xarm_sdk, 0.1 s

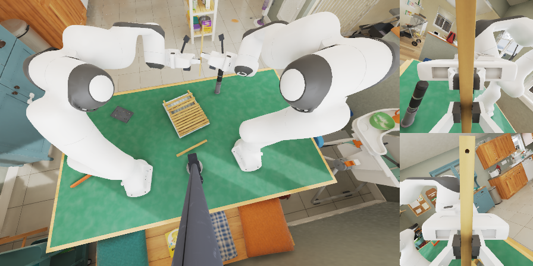R 513 -161 385, 42 90 13, 81 -31 -50, 14. L 507 -133 358, -34 -94 0, -81 29 50, 14. Camera -105 -11 887, 35 -7 -93, -21 -98 0
right.set_servo_cartesian([513.4, -161.5, 384.8, -75.4, -58.7, -37.7])
right.set_gripper_position(153)
left.set_servo_cartesian([506.9, -133.0, 357.5, 89.7, -59.7, -19.5])
left.set_gripper_position(153)

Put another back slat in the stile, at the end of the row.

right.set_servo_cartesian([513.4, -161.5, 384.9, -75.5, -58.7, -37.7])
right.set_gripper_position(323)
left.set_servo_cartesian([506.8, -133.0, 357.5, 89.7, -59.7, -19.5])
left.set_gripper_position(4)
